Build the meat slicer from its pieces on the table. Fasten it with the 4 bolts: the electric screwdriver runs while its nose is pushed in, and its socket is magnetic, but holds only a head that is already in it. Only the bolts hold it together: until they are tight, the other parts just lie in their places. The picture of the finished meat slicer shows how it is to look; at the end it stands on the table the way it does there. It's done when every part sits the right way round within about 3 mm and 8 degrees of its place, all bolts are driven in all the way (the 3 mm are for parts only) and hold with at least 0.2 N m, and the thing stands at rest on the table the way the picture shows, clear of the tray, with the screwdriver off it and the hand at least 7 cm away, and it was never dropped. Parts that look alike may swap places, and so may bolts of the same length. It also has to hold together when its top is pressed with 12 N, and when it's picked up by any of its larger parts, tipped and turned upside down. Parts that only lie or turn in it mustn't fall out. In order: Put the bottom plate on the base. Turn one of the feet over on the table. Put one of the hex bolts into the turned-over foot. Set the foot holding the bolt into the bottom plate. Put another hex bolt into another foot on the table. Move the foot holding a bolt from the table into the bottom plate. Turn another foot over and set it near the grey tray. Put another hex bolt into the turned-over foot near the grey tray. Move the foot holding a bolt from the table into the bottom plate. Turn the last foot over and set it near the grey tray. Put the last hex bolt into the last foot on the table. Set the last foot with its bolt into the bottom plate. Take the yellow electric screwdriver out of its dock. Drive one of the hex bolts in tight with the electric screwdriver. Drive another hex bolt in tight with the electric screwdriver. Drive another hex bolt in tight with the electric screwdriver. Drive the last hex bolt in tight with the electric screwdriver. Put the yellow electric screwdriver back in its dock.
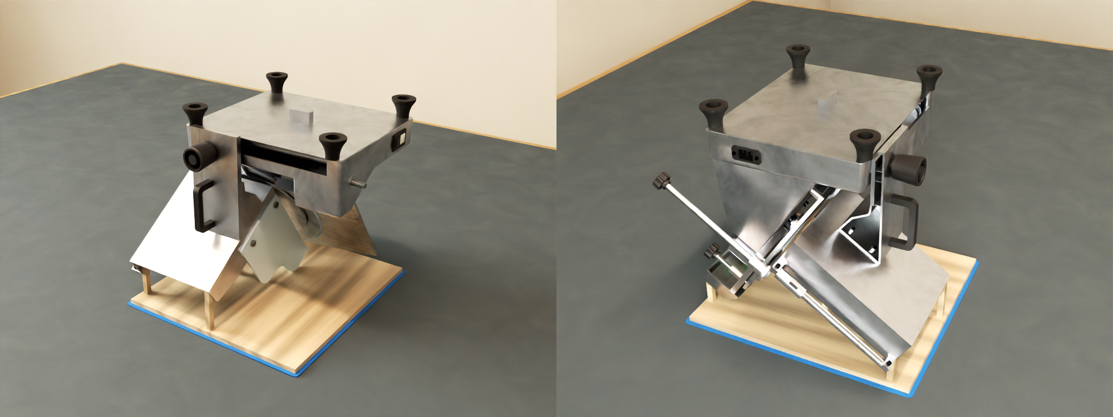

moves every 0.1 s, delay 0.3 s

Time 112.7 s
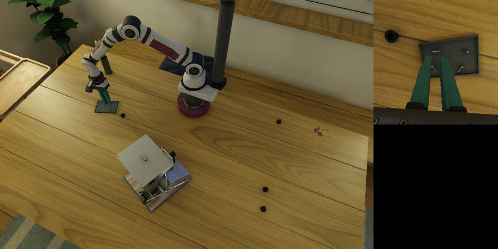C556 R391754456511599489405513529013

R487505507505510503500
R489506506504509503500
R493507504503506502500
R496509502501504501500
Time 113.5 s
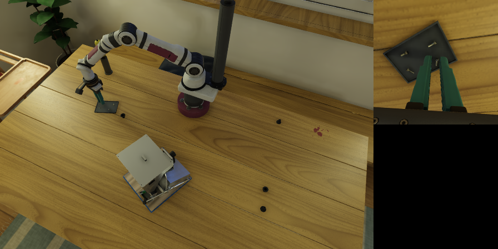C556 R380758464504600502420502561013

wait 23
R500501500
R500503500501497500500
R500505500501495500500
R500506500
R499505500
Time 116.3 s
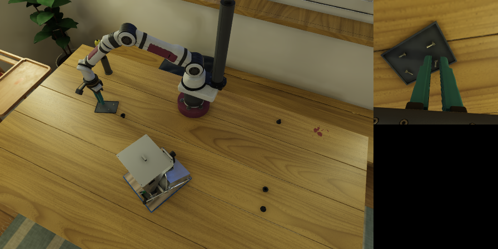C556 R380759464504600502421502561013

R499505500
R500504500
R500504500
R500503500
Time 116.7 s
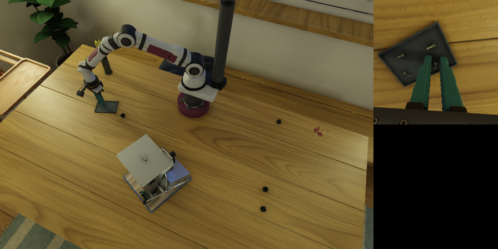C556 R380761464504600503418501557013

R500500500
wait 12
R500500500500500500487
hold
hold
hold
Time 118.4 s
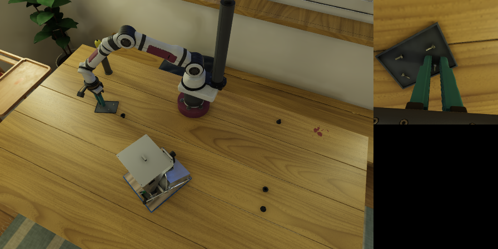C556 R380762464504600503418501557013

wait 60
R501497500
R501492500
R503486500499499499500
R508481500497497497500
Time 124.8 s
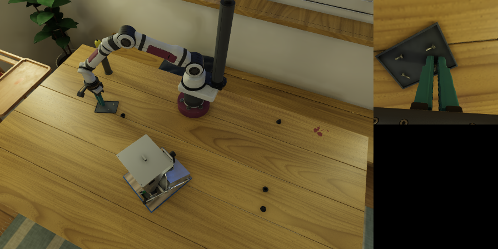C556 R380762464504600503418501557006

R517484498494496494500
R525492496492495491500
R529497494489494490500
R531500491486493490500
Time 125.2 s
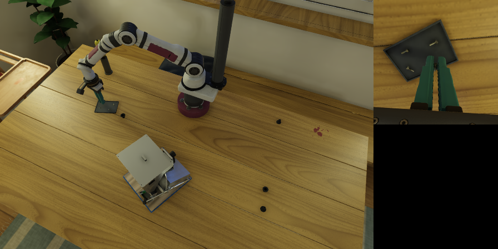C556 R382757464505600501417503556006

R531501490485492491500
R530502489484493492500
R528501488484494494500
R526499487483494495500
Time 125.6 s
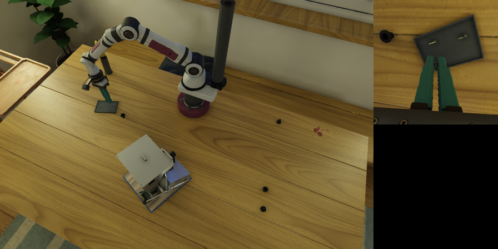C556 R393755461518597487414522546006

R523498486482495497500
R521498486482496498500
R519497486482497499500
R516495486482498501500
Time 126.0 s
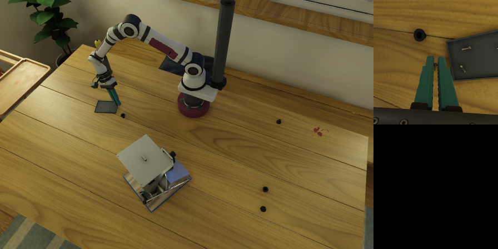C556 R405756455528590466413539530006

R514494486482499503500
R511493486482500504500
R508493487483500505500
R506492488483501506500
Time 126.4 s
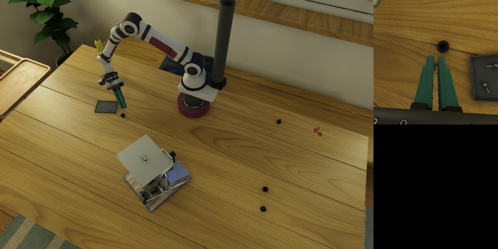C556 R413755449531578445412545514006

R503492490483503507500
R501492492484504508500
R499492493486505509500
R497492494487506510500
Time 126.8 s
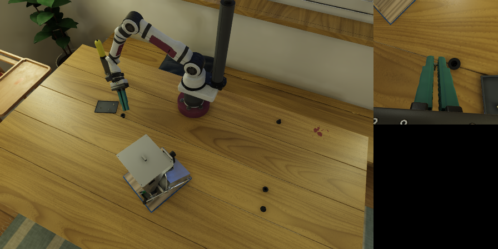C556 R416752443525565428409541504006

R495493496487507511500
R493495498488508511500
R491497500490508511500
R491499502491509512500
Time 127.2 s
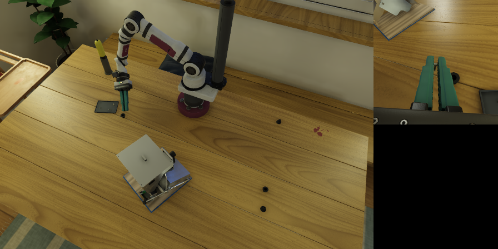C556 R416748439510547412404527503006

R491504504492510512500
R491508505494510511500
R493514503497508508500
R496519502498505505500
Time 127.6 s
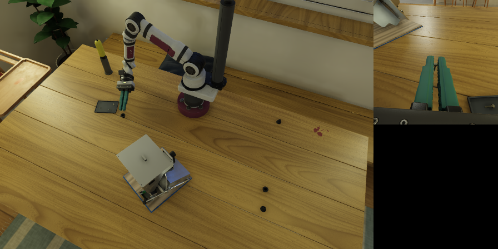C556 R412746439492532406401511513006

R499518501499503503500
R500513501
R500508500
R499505500
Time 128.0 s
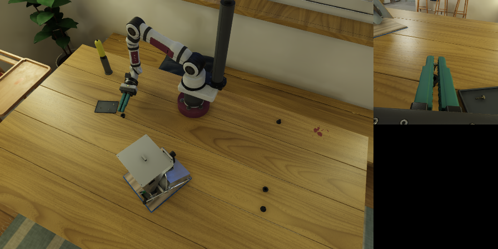C556 R409752441477523405403500524006

hold
R500501500
hold
hold
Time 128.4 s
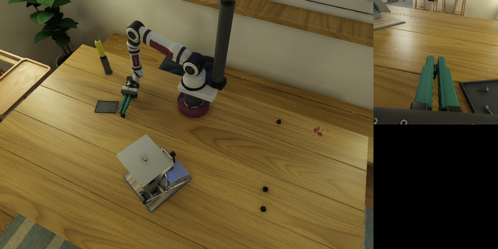C556 R409756441475523406403499525006

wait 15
R501501500
R502503499
R502503499
R502502499
R501501500
hold
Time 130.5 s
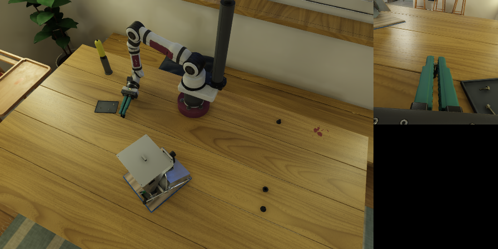C556 R410757441475523406403499525006

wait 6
R500500500500500501500
R500500500499500501500
R500500500499500501500
hold
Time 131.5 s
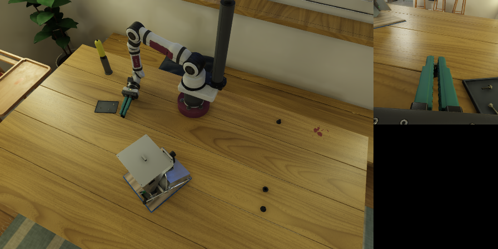C556 R410757441475523406403499525006

hold
hold
hold
hold
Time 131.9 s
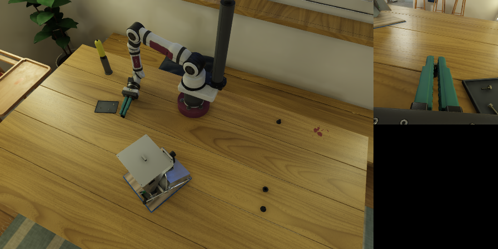C556 R410757441475522406403498525006

hold
R500500500500500500505
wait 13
R500500500500500500515
R500500500500500500507
hold
hold
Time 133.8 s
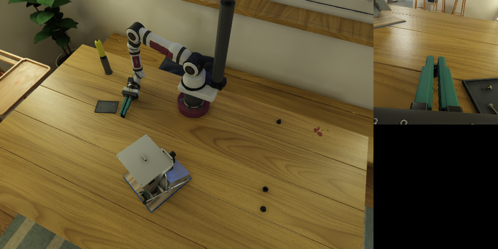C556 R410757441475522406403498525006

hold
hold
hold
hold
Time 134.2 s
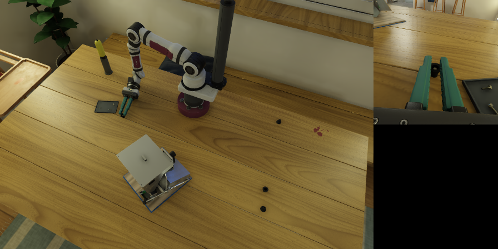C556 R410757441475522406403498525013

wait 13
R500499500
R500497500
R500494500
R500492500
R501490499501499500500
R503489497503498498500
R505489495505496496500
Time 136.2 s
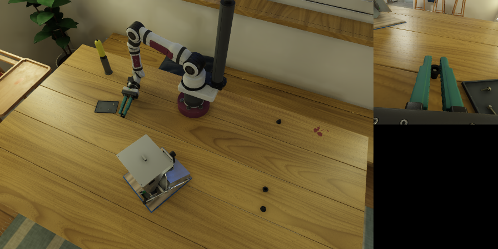C556 R410756441475522406403498525013

R507493493508494495500
R508498492510493494529
R508502493512493493500
R508503495514494493500
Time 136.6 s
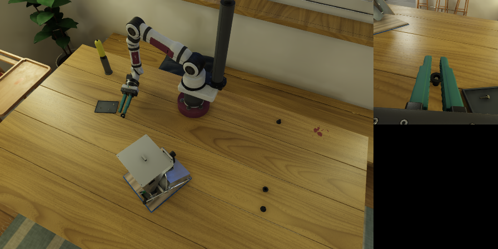C556 R411751440479527406402499522013

R507504497515495493500
R505505498516496494500
R503505500516498495500
R501504502516499496500
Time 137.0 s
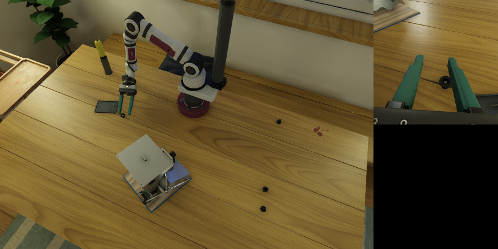C556 R414751437490543410401505514040

R499503504517500497500
R496503506517501499500
R494502506517503500500
R492501507517504501500
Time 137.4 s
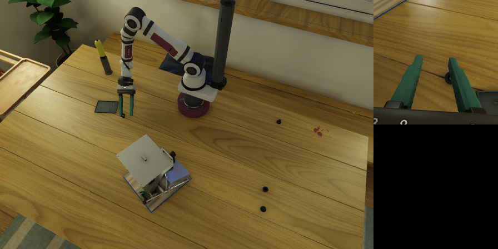C556 R416754436499566425401511511042

R490500507515505503500
R490502506512505503500
R492506505509504503500
R494510504507502502500
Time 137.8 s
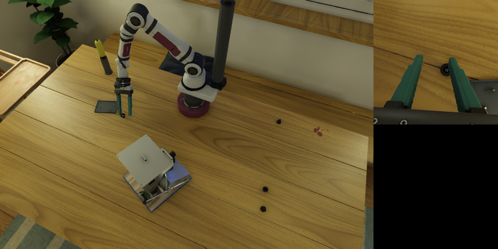C556 R415754439498581442402509516042

R498510502504501501500
R500509501
R500508500
R500506500
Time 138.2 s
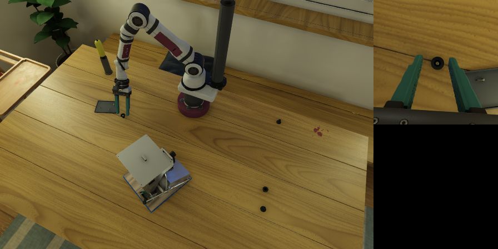C556 R411756442491590457403501524042

R500504500
R500502500
hold
hold
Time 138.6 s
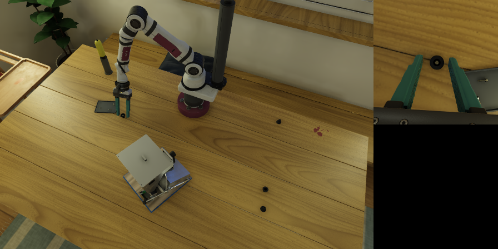C556 R411760442490591459403500524042

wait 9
R500500500500500500460
R500500500500500500460
R500500500500500500460
hold
R500500500500500500472
hold
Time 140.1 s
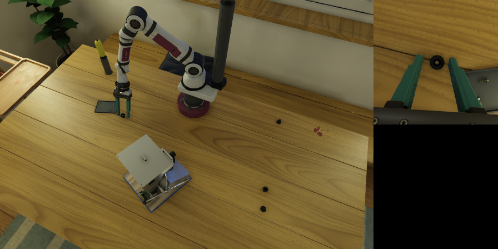C556 R411760442490591459403500524042

hold
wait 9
R500498500
R500495500
R500492500
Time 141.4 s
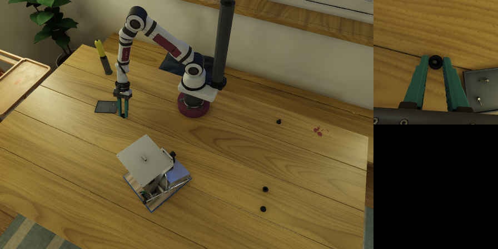C556 R411760442490591459403500524023

R500489499
R501484495
R502479488
R504475480500499499500
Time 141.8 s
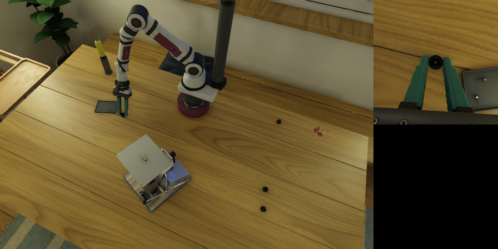C556 R411758442490591459403500524023

R507473474500498498500
R510471469501498498500
R512470465501499498500
R516470464500499498500
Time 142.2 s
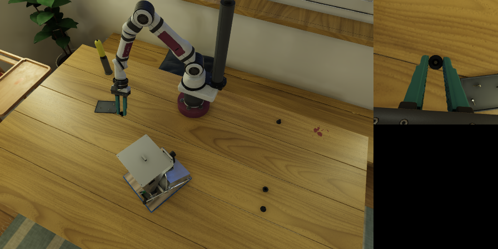C556 R412748435491591460403501523023

R519471464500499499500
R521472464500499499500
R523472465500499499500
R526472467
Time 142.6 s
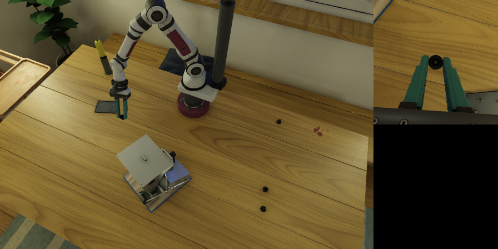C556 R419735421493592462402502522023

R529473469499500500500
R531474471
R533474473498500500500
R533477476498500500500
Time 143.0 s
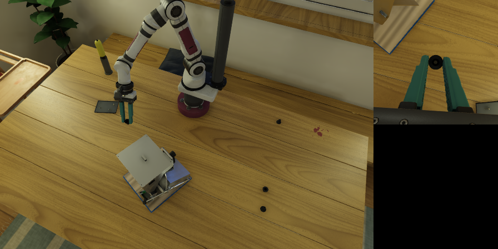C556 R430723406493593464402501522023

R531481480497500500500
R528486484497501500500
R523492488
R517498492498500499500
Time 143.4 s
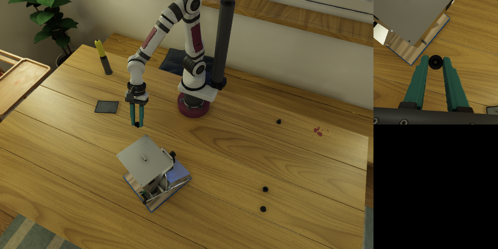C556 R442713396491593463403500523023

R510503495
R505503498
hold
hold
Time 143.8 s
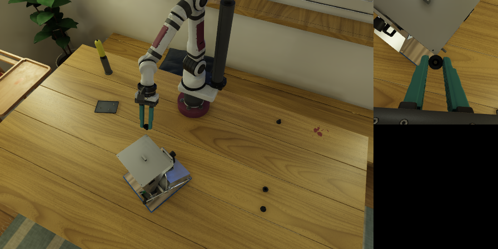C556 R453710391491591460403500524023

hold
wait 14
R499501497
R498502492
R498502490
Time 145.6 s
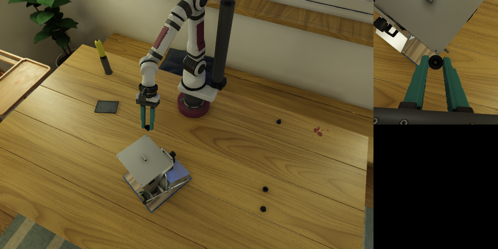C556 R453710391491591460403501524023

R498501490
R498501491
R499501494
R499500497
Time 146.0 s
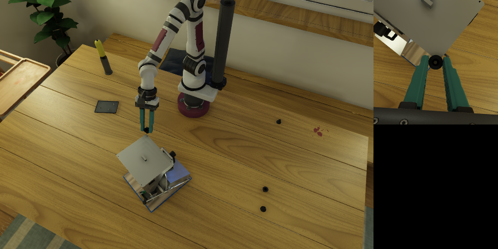C556 R453711388491591461403501524023

hold
hold
hold
hold
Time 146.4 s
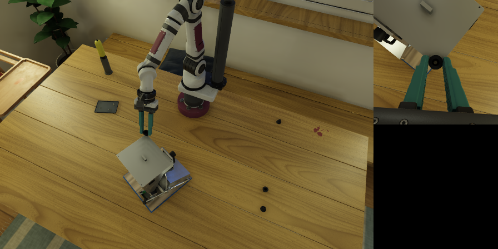C556 R452711385491591460403501524023

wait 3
R500500500499500501500
hold
R500500500499500501500
R500500500499500500500
hold
hold
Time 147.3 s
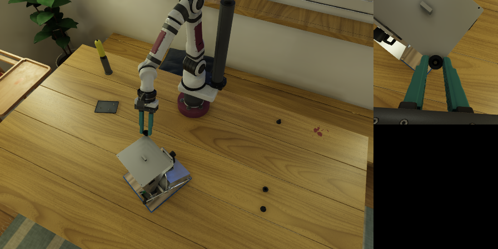C556 R452711385490591459403500524023

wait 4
R500501500
R500503500
R500505500
R500505500
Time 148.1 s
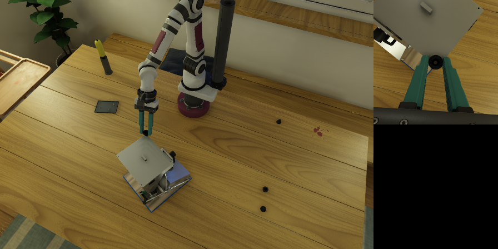C556 R452711385490590459403500524023

R500504500
hold
hold
hold
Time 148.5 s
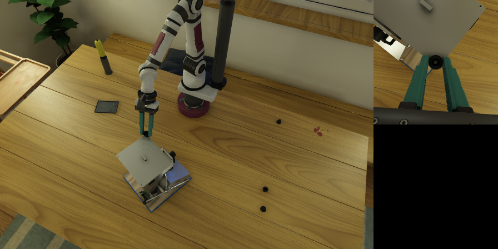C556 R452713385490590459403500524023

hold
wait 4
R500500499501500501500
hold
R500500499501500501500
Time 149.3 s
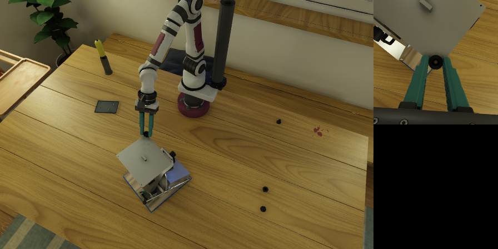C556 R452714385490590459403500524023

hold
hold
hold
hold
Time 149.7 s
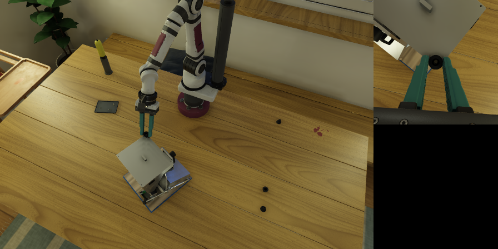C556 R452714385489591460403499524023

hold
hold
hold
R500500501500500499500
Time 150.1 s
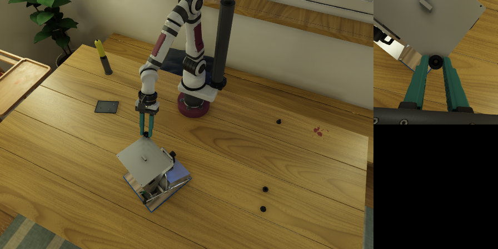C556 R452714385489591460403499524023

hold
hold
R500500500499500500500
hold
hold
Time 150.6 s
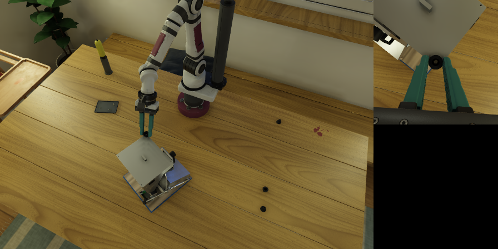C556 R452714385490591460403500524023

hold
hold
hold
hold
